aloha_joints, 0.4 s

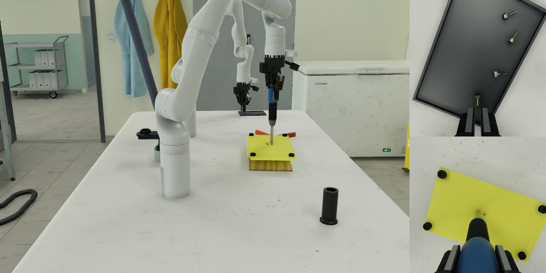R joints 40 27 -6 82 3 71 -32, 410 12 1012, 0 1 -100, 24 -97 -1, 37. L joints -45 45 15 95 -16 43 40, 355 735 803, 0 0 -100, 47 -88 0, 6. Camera 166 -1569 1303, -1 96 -28, 100 1 -1
[-0.779, 0.778, 0.264, 1.658, -0.276, 0.742, 0.692, 0.07, 0.706, 0.470, -0.100, 1.431, 0.045, 1.234, -0.563, 0.43]

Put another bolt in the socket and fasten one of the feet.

[-0.779, 0.788, 0.262, 1.653, -0.278, 0.737, 0.691, 0.10, 0.707, 0.478, -0.099, 1.444, 0.047, 1.221, -0.565, 0.00]
